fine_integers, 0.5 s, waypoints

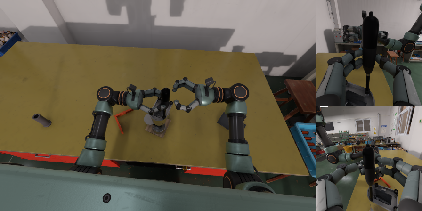R 446 -19 374, -10 99 1, 99 10 0, 48, tips 0 -33 130, 12 32 131, -12 32 131. L 442 18 325, -4 -100 2, -100 4 -1, 26, tips 0 21 144, 12 -22 146, -12 -22 146. Base. Camera 122 7 799, 54 5 -84, 10 -100 0
44570,-1902,37360,-11272,-12513,-11339,4759,0,-3289,12974,1152,3196,13097,-1151,3164,13080,44177,1773,32518,11626,-12160,11983,2618,0,2133,14438,1152,-2204,14627,-1151,-2185,14587,0,0,0

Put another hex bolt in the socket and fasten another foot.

43921,2199,36815,-11274,-12513,-11335,4711,0,-3308,12990,1152,3204,13087,-1152,3195,13069,44165,1815,32316,11667,-12167,11978,1155,0,-26,13462,1151,-538,14065,-1151,-348,13965,2,-3,2
